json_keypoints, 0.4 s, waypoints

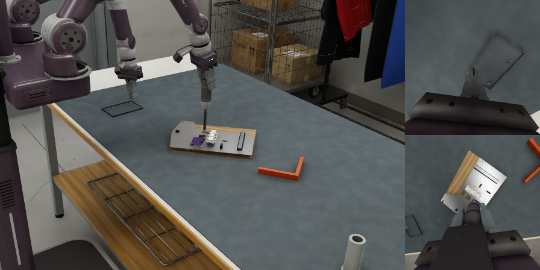R 545 -217 241, 25 1 -97, -4 -100 -2, 36. L 472 194 72, 5 -10 -99, -39 91 -11, 2. Base. Camera -430 -1482 845, 54 71 -45, 80 -59 2
{"right": {"points": [514.4, -218.2, 357.2, 545.6, -189.1, 241.6, 543.5, -245.0, 240.5]}, "left": {"points": [465.5, 205.7, 191.5, 467.4, 203.8, 71.1, 475.9, 184.0, 73.5]}, "base": [0.0, 0.0, 0.000]}

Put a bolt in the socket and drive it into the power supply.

{"right": {"points": [461.3, -209.4, 370.9, 485.1, -153.9, 264.6, 489.4, -198.2, 252.5]}, "left": {"points": [447.2, 176.0, 185.7, 446.8, 140.4, 70.7, 461.7, 127.7, 76.3]}, "base": [0.0, -0.1, 0.000]}
